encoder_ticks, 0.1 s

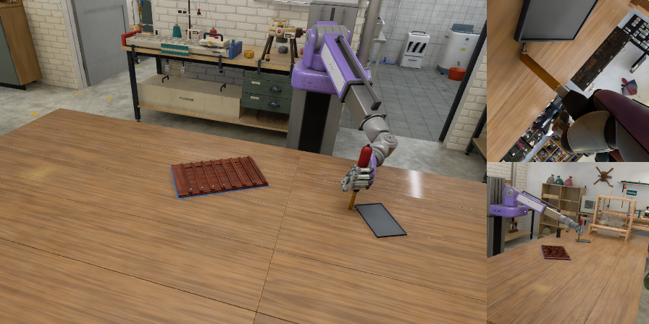R joints -26 69 136 -93 -51 13, 751 127 117, 45 -89 -10, 87 46 -18, 0, tips 36 64 102, 20 32 74, 5 29 74, -8 26 68, -20 28 65. Torso joints 655. Base. Camera 1623 38 663, -83 -20 -52, -27 96 5
1753,2832,136,992,1470,2201,0,36,64,102,20,32,74,5,29,74,-8,26,68,-20,28,65,655,0,0,2048

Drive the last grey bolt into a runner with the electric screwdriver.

1752,2835,134,999,1471,2197,0,34,66,101,20,31,70,5,29,74,-9,26,66,-18,29,51,655,0,0,2048
